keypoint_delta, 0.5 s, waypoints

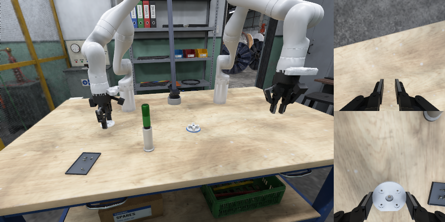R -292 334 652, 0 100 0, 4 0 -100, 65. L 433 244 567, 0 100 0, -100 0 8, 24. Camera 415, -1 40 92, 100 2 0

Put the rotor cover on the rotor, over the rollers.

R623497507456499473541499524 L500500500500499500500499500
